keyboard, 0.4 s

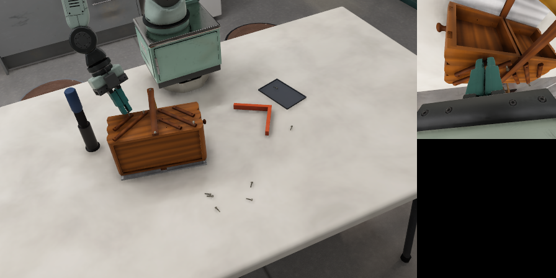R -303 741 890, 36 88 -30, 76 -9 64, 6. Camera 920, -5 70 71, 100 8 0

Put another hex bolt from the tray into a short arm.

> d1 f5 w1 x6
